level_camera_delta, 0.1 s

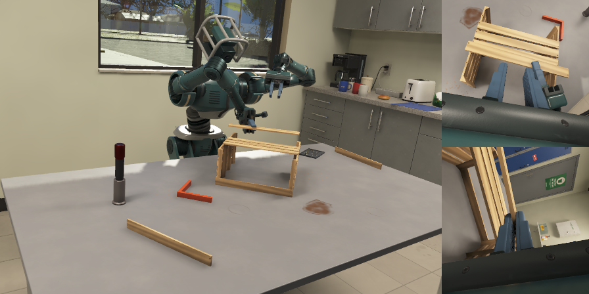R 175 385 1684, 15 8 -99, -5 -99 -9, 4. L 261 243 1744, -16 69 -71, -98 0 22, 25. Base. Camera 589, 2 28 96, 100 -8 0

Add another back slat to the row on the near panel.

R512523500491496505496 L500500500500500500500 B500500500
